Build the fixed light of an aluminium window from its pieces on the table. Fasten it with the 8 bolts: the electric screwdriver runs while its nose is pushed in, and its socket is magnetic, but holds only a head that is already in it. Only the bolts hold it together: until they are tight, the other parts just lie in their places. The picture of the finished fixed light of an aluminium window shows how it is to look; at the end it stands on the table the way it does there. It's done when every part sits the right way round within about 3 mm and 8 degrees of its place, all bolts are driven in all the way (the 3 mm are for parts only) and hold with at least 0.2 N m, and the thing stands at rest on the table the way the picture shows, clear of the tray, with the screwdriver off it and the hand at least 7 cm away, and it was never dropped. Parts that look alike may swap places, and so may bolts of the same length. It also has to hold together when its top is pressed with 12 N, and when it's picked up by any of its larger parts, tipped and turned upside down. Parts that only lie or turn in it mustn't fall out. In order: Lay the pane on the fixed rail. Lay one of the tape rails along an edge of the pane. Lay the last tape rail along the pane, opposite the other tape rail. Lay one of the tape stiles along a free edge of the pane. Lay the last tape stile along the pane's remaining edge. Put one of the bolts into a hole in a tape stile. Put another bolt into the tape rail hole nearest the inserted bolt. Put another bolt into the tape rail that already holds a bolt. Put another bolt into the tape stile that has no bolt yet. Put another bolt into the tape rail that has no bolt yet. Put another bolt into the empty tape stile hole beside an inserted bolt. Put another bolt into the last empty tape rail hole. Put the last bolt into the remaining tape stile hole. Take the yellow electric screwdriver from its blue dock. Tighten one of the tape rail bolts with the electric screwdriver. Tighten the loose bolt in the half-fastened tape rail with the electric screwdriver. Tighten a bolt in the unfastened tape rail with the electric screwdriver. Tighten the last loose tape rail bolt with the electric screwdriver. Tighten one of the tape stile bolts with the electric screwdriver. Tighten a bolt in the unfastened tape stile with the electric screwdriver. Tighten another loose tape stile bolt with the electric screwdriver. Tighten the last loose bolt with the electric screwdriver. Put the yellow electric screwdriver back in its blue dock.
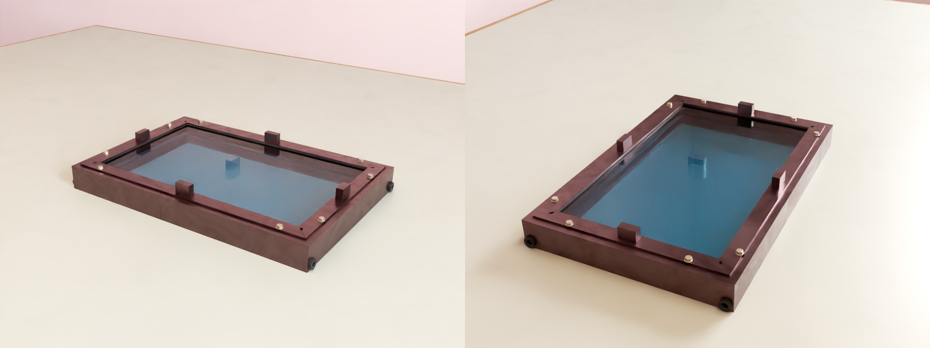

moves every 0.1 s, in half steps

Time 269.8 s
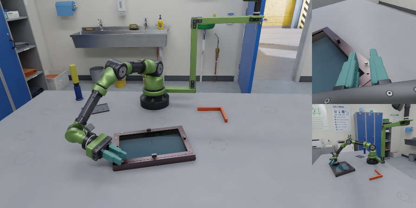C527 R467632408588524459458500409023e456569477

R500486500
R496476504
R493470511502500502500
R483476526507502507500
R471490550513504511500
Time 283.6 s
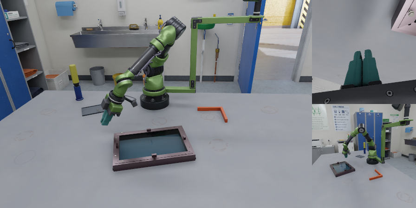C527 R439627462449586504546532417006e519533496

R558494461536452518500
R560494463538454516500
R562496465540456516500
R561496471542458515500
R560494477546458515500e529516509
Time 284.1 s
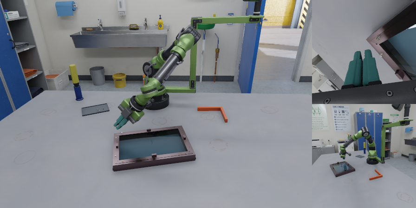C527 R456625452433574510566565463006e535542498

R562492479548460515500e507500507
R564490479546462513500e494492503
R564492481548464513500e490494497
R565494486550464512500e489498491
R567494490552466512500e490502487
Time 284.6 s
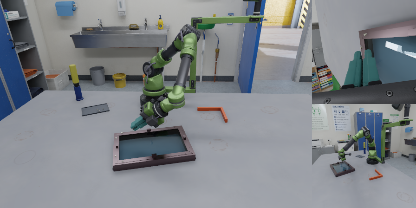C527 R474623447420559515561577521006e535541499

R570496494554468512500e496510484
R572496496554472512500e509522487
R574494497556474512500e515526486
R577490501557474509500
R577486505557476509500e519528492
